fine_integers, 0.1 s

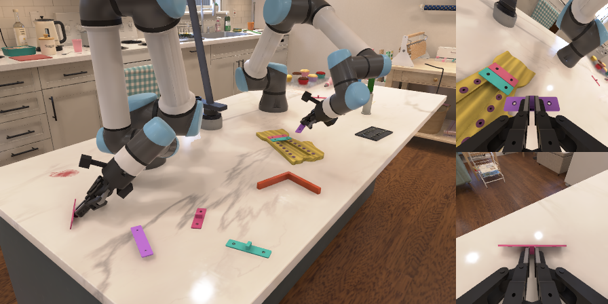R 212 -733 26, -41 -62 -67, -83 56 0, 7. L 417 73 101, -75 37 -54, 5 86 51, 7. Camera 979 -1115 516, -57 72 -39, 78 62 1
21173,-73331,2649,11102,-20771,4936,691,41667,7287,10064,2239,-22037,-6373,685

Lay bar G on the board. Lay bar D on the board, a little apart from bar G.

21147,-73347,2653,11104,-20757,4944,0,41387,5372,10161,447,-21811,-5650,0
